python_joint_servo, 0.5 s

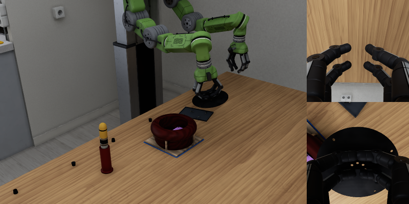R joints 11 3 59 42 58 -130 -18, 562 -243 167, 4 17 -98, 54 82 17, 0, tips 18 -6 127, 18 5 126, -18 9 128, -18 -10 129. L joints -1 -32 68 70 50 -134 51, 425 191 130, 0 0 -100, -100 0 0, 24, tips 18 20 146, 18 -20 147, -18 -20 147, -18 19 146. Torso joints 765. Base. Camera 1468 -1479 883, -64 64 -43, 72 69 -4
right.servo_j([0.188, 0.052, 1.031, 0.734, 1.008, -2.264, -0.316])
right.gripper.move(0.000)
right.move_thumb(0.018, -0.006, 0.127)
right.move_index(0.018, 0.005, 0.126)
right.move_middle(-0.018, 0.009, 0.128)
right.move_ring(-0.018, -0.010, 0.129)
left.servo_j([-0.020, -0.561, 1.183, 1.229, 0.866, -2.340, 0.888])
left.gripper.move(0.024)
left.move_thumb(0.018, 0.020, 0.146)
left.move_index(0.018, -0.020, 0.147)
left.move_middle(-0.018, -0.020, 0.147)
left.move_ring(-0.018, 0.019, 0.146)
torso.move(0.765)
base.move(0.000, 0.000, 0.000)

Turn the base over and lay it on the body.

right.servo_j([0.285, 0.037, 1.067, 0.685, 0.934, -2.246, -0.084])
right.move_thumb(0.018, -0.002, 0.124)
right.move_index(0.018, -0.002, 0.121)
right.move_middle(-0.018, -0.002, 0.121)
right.move_ring(-0.018, 0.003, 0.121)
left.move_index(0.018, -0.019, 0.147)
left.move_ring(-0.018, 0.020, 0.146)
base.move(0.000, 0.000, -0.001)
